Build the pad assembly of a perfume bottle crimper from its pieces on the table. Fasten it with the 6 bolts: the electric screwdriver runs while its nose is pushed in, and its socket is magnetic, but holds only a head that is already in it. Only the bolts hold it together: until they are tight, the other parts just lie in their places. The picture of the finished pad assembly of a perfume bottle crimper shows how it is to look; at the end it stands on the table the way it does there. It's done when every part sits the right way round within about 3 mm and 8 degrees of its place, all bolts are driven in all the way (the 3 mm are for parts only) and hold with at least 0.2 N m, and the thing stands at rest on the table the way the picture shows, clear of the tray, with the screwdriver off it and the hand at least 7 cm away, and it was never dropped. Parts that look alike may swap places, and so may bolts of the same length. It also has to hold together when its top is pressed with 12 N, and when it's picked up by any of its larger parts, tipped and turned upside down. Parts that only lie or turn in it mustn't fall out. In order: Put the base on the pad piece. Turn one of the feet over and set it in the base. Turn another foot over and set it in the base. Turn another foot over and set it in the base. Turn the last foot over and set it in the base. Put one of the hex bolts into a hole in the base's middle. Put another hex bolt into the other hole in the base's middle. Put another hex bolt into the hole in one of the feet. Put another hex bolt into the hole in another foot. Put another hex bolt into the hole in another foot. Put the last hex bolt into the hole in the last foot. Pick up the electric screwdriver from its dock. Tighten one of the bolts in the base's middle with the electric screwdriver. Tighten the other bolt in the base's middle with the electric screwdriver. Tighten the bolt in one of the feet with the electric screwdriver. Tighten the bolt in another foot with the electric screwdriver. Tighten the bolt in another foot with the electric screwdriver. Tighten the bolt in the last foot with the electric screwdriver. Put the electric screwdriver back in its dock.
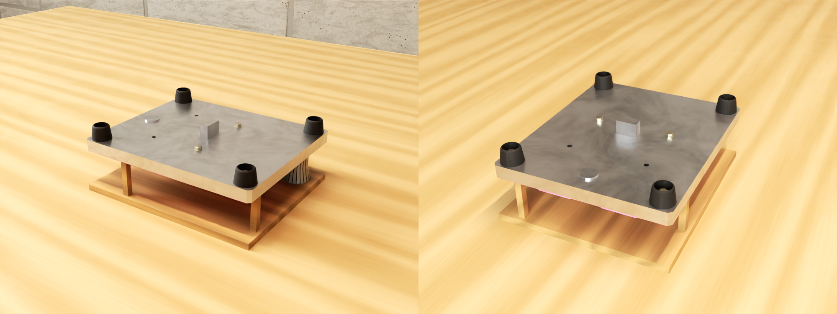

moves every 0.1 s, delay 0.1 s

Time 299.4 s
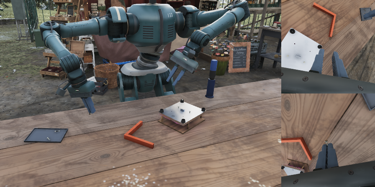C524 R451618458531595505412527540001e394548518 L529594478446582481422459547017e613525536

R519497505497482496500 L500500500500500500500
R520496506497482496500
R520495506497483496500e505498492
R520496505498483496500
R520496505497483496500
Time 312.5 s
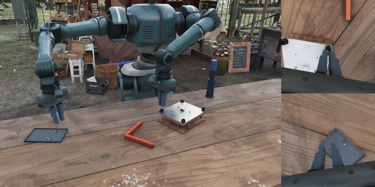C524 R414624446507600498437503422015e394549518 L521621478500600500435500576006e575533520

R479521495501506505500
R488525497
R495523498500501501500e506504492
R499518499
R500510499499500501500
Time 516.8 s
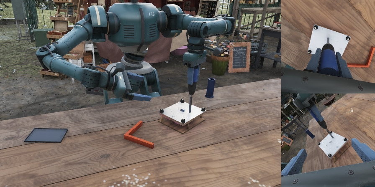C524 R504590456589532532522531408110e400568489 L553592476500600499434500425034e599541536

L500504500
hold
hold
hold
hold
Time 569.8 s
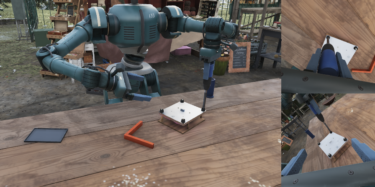C524 R504590456589532532522531408110e399569488 L571589482499600500437499422034e607549546

L485489487
L473495477
L467499471
L465499469
L467499470499500500500
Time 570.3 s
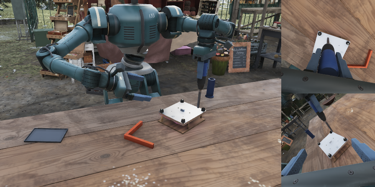C524 R504590455589532532522531408110e399569488 L560585473499600500434500425034e598547535

L469499471
L474499475
L480500481
L488502487
L494505493
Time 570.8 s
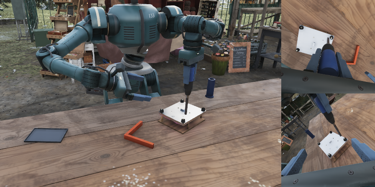C524 R504590455589532532522531408110e399569488 L545585459499600500434500425034e581545523

L497505497
L499503499
L500501500
hold
hold
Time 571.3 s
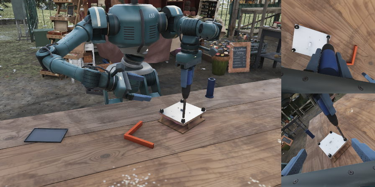C524 R504590456589532532522531408110e399569488 L543588457499600499434499425034e579545522

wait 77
L500500500
hold
L500500500
hold
hold
L499499500
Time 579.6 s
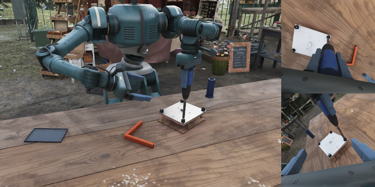C524 R504590456589532532522531408110e399569488 L543588457499600499434499425034e579546522

hold
hold
hold
hold
hold
hold
hold
hold
hold
hold
hold
hold
hold
hold
hold
hold
hold
hold
hold
hold
hold
hold
hold
hold
hold
hold
hold
hold
hold
hold
hold
hold
hold
hold
hold
hold
hold
hold
hold
hold
hold
hold
hold
hold
hold
hold
hold
hold
hold
hold
hold
hold
hold
hold
hold
hold
hold
hold
hold
L501499500
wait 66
L500500500
hold
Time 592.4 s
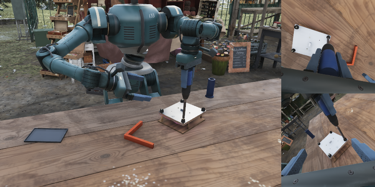C524 R504590456589532532522531408110e399569488 L543588457499600499434499425034e579546522

L500500500
L500500500
hold
L500500500
hold
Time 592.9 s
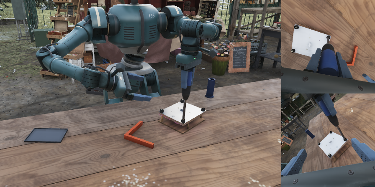C524 R504590456589532532522531408110e399569488 L543589457499600499434499425034e579546522

hold
L500500500
hold
L500500500
hold
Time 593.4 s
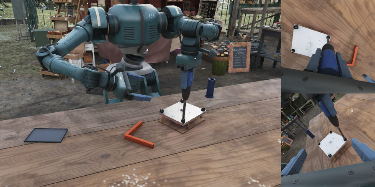C524 R504590456589532532522531408110e399569488 L543589457499600499434499425034e579546522

L500500500
hold
L500500500
L500500500
hold
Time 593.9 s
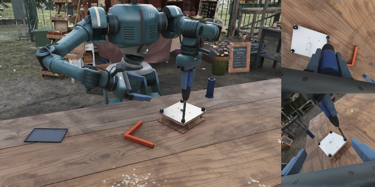C524 R504590456589532532522531408110e399569488 L543589456499600499434499425034e579546522

L500500500
hold
L500500499
hold
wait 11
Le501492501
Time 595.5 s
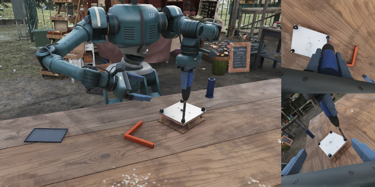C524 R504590456589532532522531408110e399569488 L543589456499600500434499425034e578546521

hold
hold
hold
hold
L500501500
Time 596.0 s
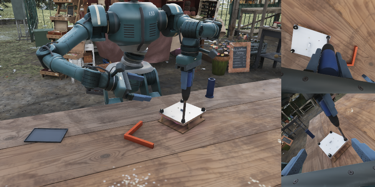C524 R504590456589532532522531408110e400568489 L543589456499600500434499425034e579544522

L499502500
L499503500
hold
L500503499
hold
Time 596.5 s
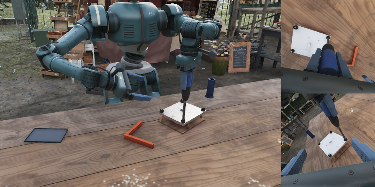C524 R504590456589532532522531408110e400568489 L543590456500600500434499425034e579544522

L500503500
L500504500
hold
hold
hold
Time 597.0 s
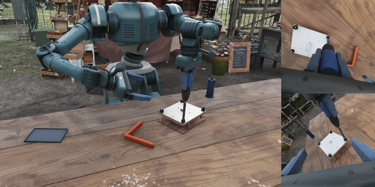C524 R504590456589532532522531408110e400568489 L543590456500600500434499425034e579544522

hold
hold
hold
hold
L500504500
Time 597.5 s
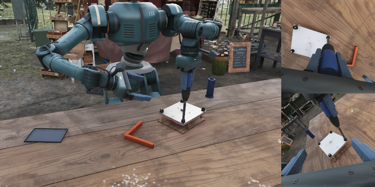C524 R504590456589532532522531408110e400568489 L543590456500600500434499425034e579544522

hold
hold
hold
hold
hold
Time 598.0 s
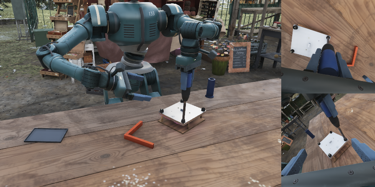C524 R504590456589532532522531408110e400568489 L543590456500600499434499425034e579544522

L500504499
hold
hold
hold
hold
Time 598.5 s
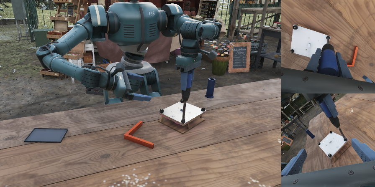C524 R504590456589532532522531408110e400568489 L543590456500600500434500425034e579545522

L500504500
hold
hold
hold
hold
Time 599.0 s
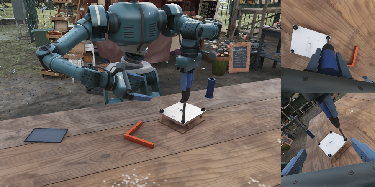C524 R504590456589532532522531408110e400568489 L543591456500600500434499425034e579545522

hold
L500504500
hold
hold
hold
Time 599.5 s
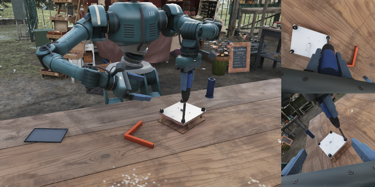C524 R504590456589532532522531408110e400568489 L543591456500600499434499425034e579545522

L500504499
hold
hold
hold
L500504500
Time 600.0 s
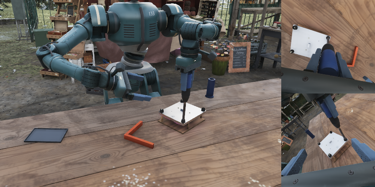C524 R504590456589532532522531408110e400568489 L543591456500600500434500425034e579545522

hold
hold
hold
hold
L500504500
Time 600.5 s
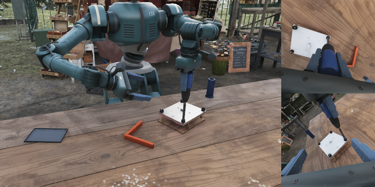C524 R504590456589532532522531408110e400568489 L543591456500600500434499425034e579545522

hold
hold
hold
L500504499
hold
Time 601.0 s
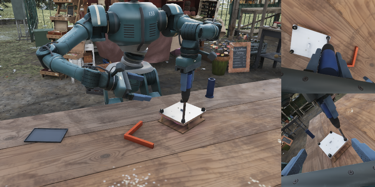C524 R504590456589532532522531408110e400568489 L543591456500600500434499425034e579545522

hold
L500504500
hold
hold
hold
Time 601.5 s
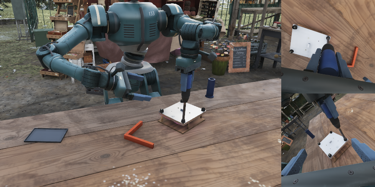C524 R504590456589532532522531408110e400568489 L543592456500600500434499425034e579545522

hold
hold
Le502492501
Re500500500
hold
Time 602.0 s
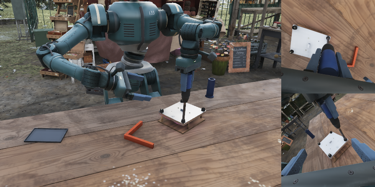C524 R504590456589532532522531408110e400567489 L543591456500600500434499425034e579544522

L500504500499499500500
L500502500499498500500
L500501499500498500500
L500499499500498500500
L500497499
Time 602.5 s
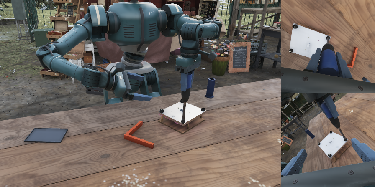C524 R504590456589532532522531408110e400568489 L543591456500600500436500423034e579544522

L500496500
L500493500
L500491500
hold
hold
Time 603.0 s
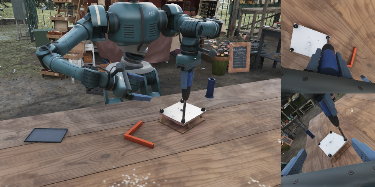C524 R504590456589532532522531408110e400568489 L543589456500600499436499423034e579542522

hold
hold
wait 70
L498493502500501500500
L495486505500504500500
L485487516
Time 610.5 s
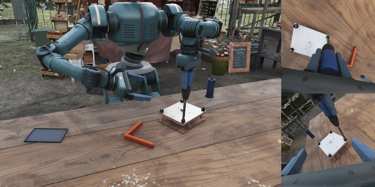C524 R504590455589532532522531408110e400568489 L543588456500600499436499423034e579542522

L474494527e508497504
L468499534
L467500534
L472501529
L477501524
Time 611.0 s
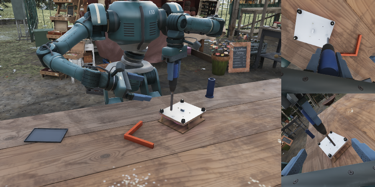C524 R504590456589532532522531408110e400567489 L530585470500600498434499425034e582541523

L485503517
L491505509
L496504504
L498502501
hold
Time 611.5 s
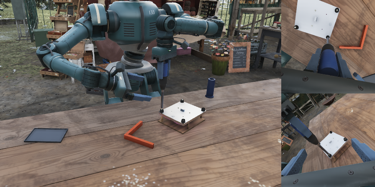C524 R504590456589532532522531408110e400567489 L522587478500600499434499425034e581543523

L500500500
hold
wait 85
L500500500
L500501500
hold
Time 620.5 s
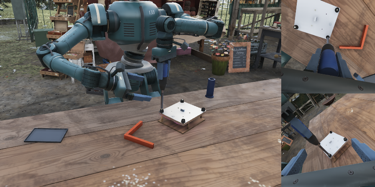C524 R504590456589532532522531408110e400567489 L522588478500600499434499425034e581543523

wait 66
L501500500
hold
hold
L500499501
hold
hold
hold
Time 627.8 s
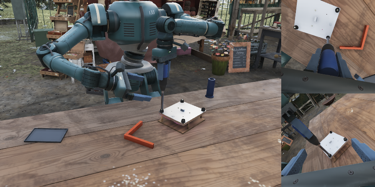C524 R504590456589532532522531408110e400567489 L522588478500600499434499425034e582543523

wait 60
L500500500
L500502500
L500502500
L500502500
L500502500
L500503500
hold
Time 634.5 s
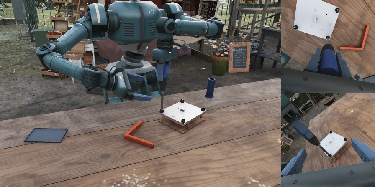C524 R504590456589532532522531408110e400567489 L522589478499600499434499425034e582544523

L500503500
L500503500
hold
L500504500
hold
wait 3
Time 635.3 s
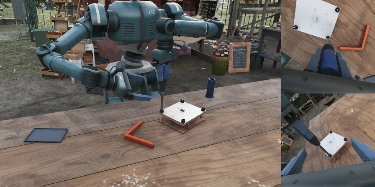C524 R504590456589532532522531408110e400567489 L522590478499600499434499425034e582544523

L500503500
L500503500
hold
L500503500
L500504500
hold
L500503500
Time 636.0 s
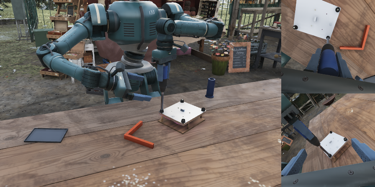C524 R504590456589532532522531408110e400567489 L522590478500600499434499425034e582544523

L500503500
hold
hold
L500504500
hold
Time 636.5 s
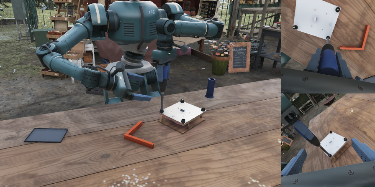C524 R504590456589532532522531408110e400567489 L522590478500600499434499425034e582544523

hold
hold
hold
hold
hold
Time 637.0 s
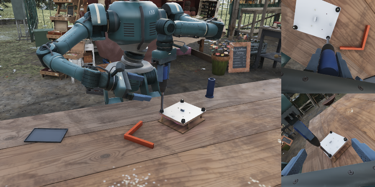C524 R504590456589532532522531408110e400567489 L522590478500600499434499425034e582544523

L500504500
hold
hold
hold
hold
